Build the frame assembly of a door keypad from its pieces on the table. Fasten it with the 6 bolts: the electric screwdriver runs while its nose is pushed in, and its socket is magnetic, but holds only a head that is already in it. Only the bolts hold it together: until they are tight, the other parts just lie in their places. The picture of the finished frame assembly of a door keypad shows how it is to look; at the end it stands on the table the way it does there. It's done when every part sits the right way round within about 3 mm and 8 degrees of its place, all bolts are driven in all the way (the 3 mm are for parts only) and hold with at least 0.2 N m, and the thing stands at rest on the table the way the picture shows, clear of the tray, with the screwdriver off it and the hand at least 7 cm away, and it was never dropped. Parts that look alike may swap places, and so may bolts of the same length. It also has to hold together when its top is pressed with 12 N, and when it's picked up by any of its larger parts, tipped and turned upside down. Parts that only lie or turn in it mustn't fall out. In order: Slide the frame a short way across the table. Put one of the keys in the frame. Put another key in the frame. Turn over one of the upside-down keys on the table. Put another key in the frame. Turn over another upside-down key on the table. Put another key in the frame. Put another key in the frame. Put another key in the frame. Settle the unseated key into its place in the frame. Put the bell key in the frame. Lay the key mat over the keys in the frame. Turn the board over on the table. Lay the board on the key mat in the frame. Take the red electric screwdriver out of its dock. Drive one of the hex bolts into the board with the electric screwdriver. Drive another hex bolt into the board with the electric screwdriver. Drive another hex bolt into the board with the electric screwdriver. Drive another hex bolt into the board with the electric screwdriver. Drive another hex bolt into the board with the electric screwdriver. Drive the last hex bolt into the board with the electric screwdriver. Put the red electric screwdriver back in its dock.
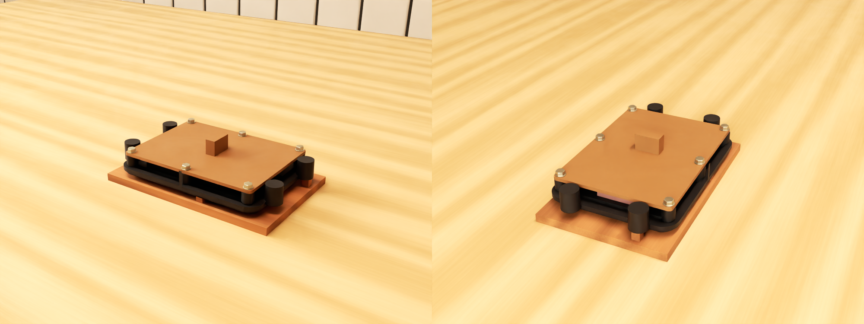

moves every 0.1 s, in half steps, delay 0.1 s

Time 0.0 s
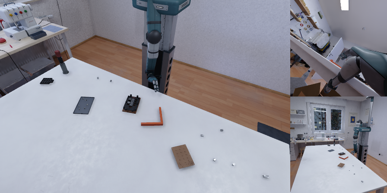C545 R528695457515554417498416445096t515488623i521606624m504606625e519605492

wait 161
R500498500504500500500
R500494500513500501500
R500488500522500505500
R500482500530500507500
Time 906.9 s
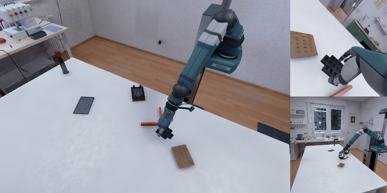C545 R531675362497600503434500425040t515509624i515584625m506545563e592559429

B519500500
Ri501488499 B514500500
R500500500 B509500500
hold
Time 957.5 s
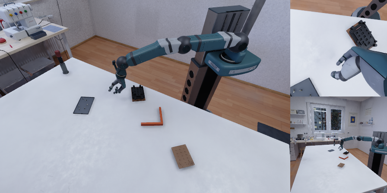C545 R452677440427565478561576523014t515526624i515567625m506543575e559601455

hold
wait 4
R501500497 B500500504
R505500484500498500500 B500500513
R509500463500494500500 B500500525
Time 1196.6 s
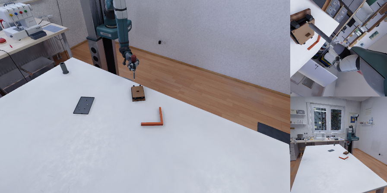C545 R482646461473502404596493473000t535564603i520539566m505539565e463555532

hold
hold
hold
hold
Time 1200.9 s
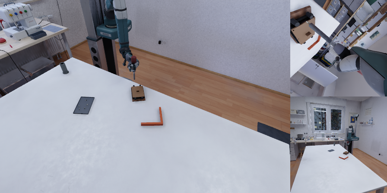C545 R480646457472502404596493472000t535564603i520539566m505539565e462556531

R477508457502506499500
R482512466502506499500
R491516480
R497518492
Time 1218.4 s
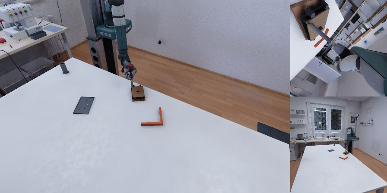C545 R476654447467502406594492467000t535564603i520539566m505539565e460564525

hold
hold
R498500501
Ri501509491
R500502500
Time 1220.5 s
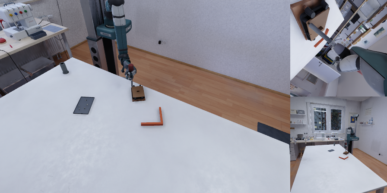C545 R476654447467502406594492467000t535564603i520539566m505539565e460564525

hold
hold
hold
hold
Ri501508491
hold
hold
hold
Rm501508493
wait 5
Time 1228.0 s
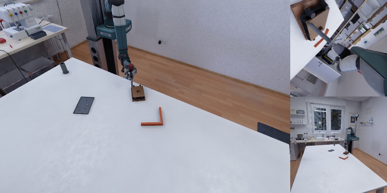C545 R476654448467502406594492467000t535564603i520539566m505539565e460564525

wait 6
Ri501509491
R498500501
R499496503
hold
Rm501508493
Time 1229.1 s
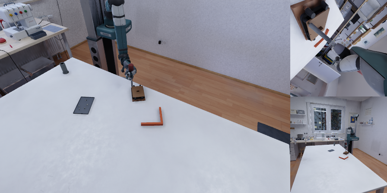C545 R476654448467502406594492467000t535564603i520539566m505539565e460564525

hold
R500500500
R502502499
R502502499
hold
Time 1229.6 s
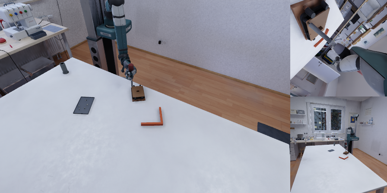C545 R476654448467502406594492467000t535564603i520539566m506539565e460564525

hold
hold
hold
hold
Ri502508491
Rm500508493
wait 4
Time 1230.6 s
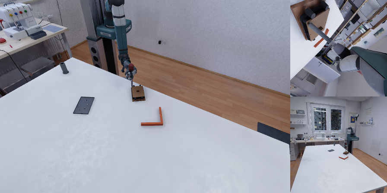C545 R476654448467502406594493467000t535564603i520539566m506539565e460564525

hold
hold
hold
hold
hold
hold
hold
Ri501509491
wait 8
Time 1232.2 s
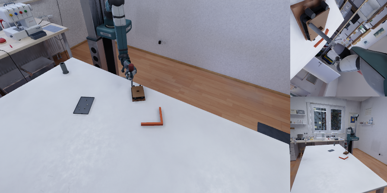C545 R476654448467502406594492467000t535564603i520539566m506539565e460564525

hold
hold
hold
hold
Rm500508493
hold
hold
hold
hold
R500500500
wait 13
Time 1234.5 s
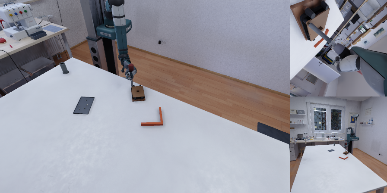C545 R476654448467502406594492467000t535564603i520539566m505539565e460564525

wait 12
Rm501508493
hold
hold
hold
hold
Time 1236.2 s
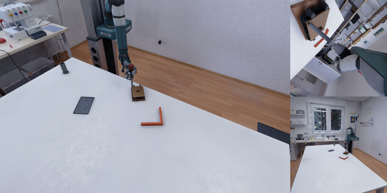C545 R476654448467502406594492467000t535564603i520539566m506539565e460564525

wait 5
Rm500508493
R497502499
R497504499
R497506499i502509492
R498508501
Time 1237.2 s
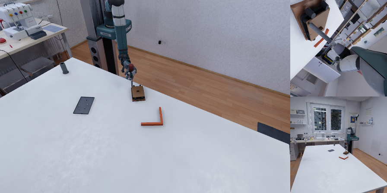C545 R476654448467502406594492467000t535564603i520539566m505539565e460565525

R498510501
R500510500
hold
R500506500
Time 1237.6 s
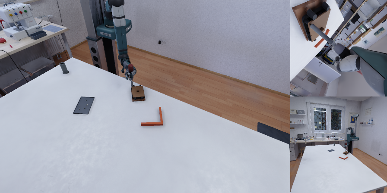C545 R476655448467503406594492467000t535564603i520539566m505539565e460565525

hold
hold
hold
hold
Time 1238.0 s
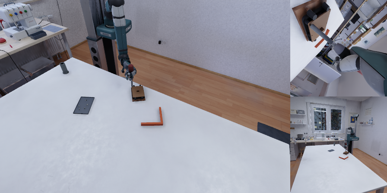C545 R476655447467503406594492467000t535564603i520539566m505539565e460565525

hold
hold
Ri501509491
hold
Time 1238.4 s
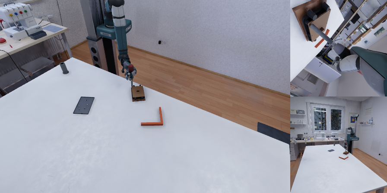C545 R476655447467503406594492467000t535564603i520539566m505539565e460565525

hold
hold
hold
hold
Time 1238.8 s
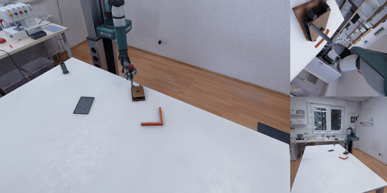C545 R476655447467503406594492467000t535564603i520539566m505539565e460565525

R501500502
R501496502
R501496502
Ri501508491
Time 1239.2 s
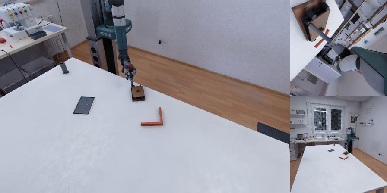C545 R476655448467503406594492467000t535564603i520539566m505539565e460565525

hold
hold
hold
hold
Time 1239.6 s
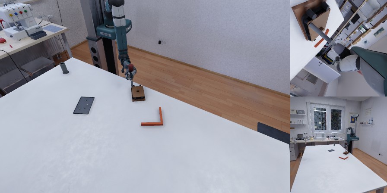C545 R476654448467502406594492467000t535564603i520539566m505539565e460565525

hold
hold
hold
hold
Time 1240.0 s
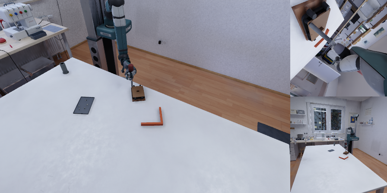C545 R476654448467502406594492467000t535564603i520539566m505539565e460565525

hold
hold
Ri502508491
hold
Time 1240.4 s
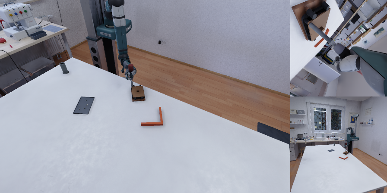C545 R476654448467502406594492467000t535564603i520539566m505539565e460565525

hold
hold
hold
hold
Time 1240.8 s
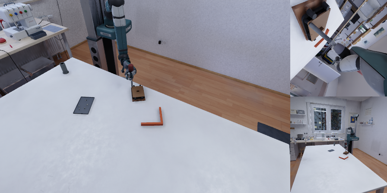C545 R476654448467502406594492467000t535564603i520539566m505539565e460565525

hold
hold
hold
Ri501508491
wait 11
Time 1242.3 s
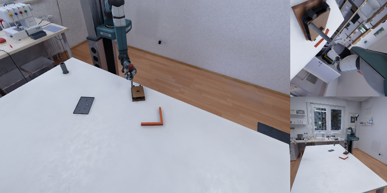C545 R476654448467502406594492467000t535564603i520539566m505539565e460565525

hold
hold
hold
hold
hold
Ri501508491
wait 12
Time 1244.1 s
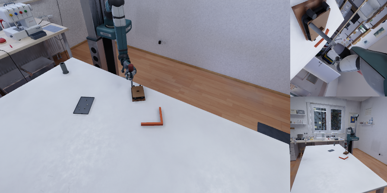C545 R476654448467502406594492467000t535564603i520539566m505539565e460565525

hold
Rm500508492
hold
hold
hold
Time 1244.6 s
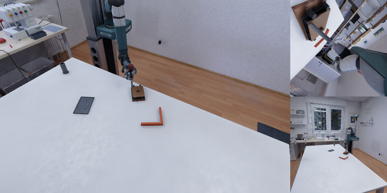C545 R476654448467502406594492467000t535564603i520539566m505539565e460565525

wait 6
Rm501508493
hold
hold
hold
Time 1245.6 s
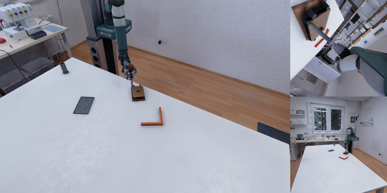C545 R476654448467502406594492467000t535564603i520539566m506539565e460565525

Rm500508493
hold
hold
hold
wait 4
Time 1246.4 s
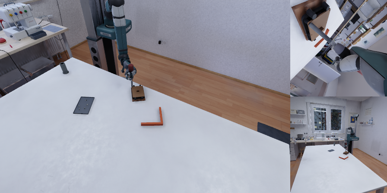C545 R476654448467502406594492467000t535564603i520539566m506539565e460565525

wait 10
Rm500509494
hold
hold
hold
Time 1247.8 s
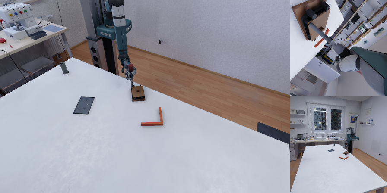C545 R476654448467502406594492467000t535564603i520539566m505539565e460565525

Rm500508493
hold
hold
hold
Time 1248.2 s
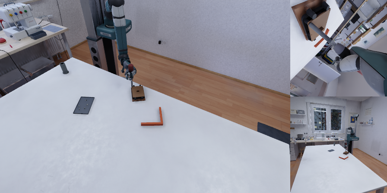C545 R476654448467502406594492467000t535564603i520539566m505539565e460565525

hold
hold
hold
hold
R500504500
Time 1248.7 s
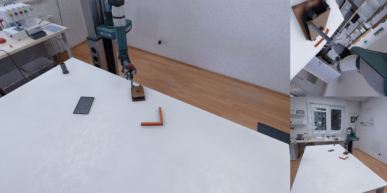C545 R476654448467502406594492467000t535564603i520539566m505539565e460565525

R499508498
R497512497501500502500
R497516497
R499516498
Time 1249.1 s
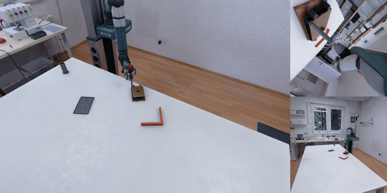C545 R475655447467503406594491466000t535564603i520539566m505539565e460566524

R499518498499500503500
hold
R500518500m501508492
R502518499
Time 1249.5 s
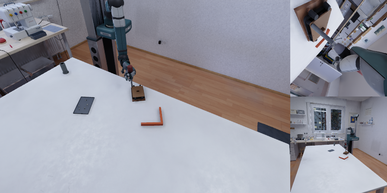C545 R475656447466505406593490466000t535564603i520539566m505539565e459566524

hold
hold
hold
hold
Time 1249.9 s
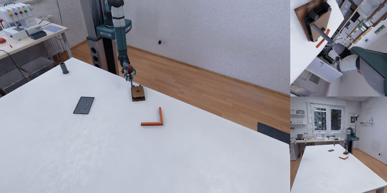C545 R475657447466506406593490466000t535564603i520539566m505539565e459566524

hold
hold
hold
R498516501
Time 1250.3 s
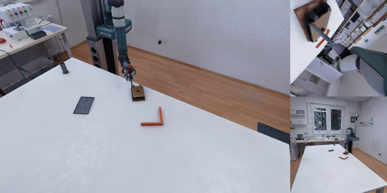C545 R475656447466505406594490466000t535564603i520539566m505539565e460566524

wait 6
Ri502509491
hold
hold
hold
hold
hold
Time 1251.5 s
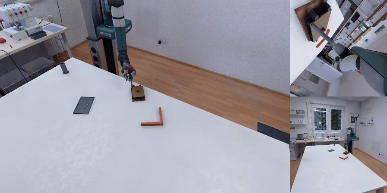C545 R475657447466505406593490466000t535564603i520539566m506539565e459566524

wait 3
R503512501
R506504504
R510496505494498508500
R513492502499498509500
R515494495504498511500
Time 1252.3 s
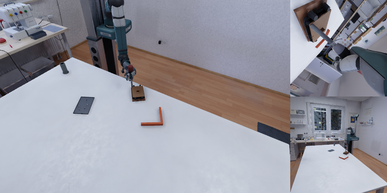C545 R476656447467504406594492467000t535564603i520539566m506539565e460565525

R520500485512496515500m500508493
R524504477519496519500
R527506474524494521500
R528508476524494521500
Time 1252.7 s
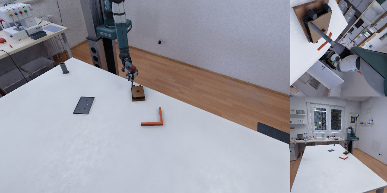C545 R479656444468509406595505469000t535564603i520539566m505539565e460561527

R524510479524494519500
R521510482520496516500
R515506488514496510500
R511502494510498505500
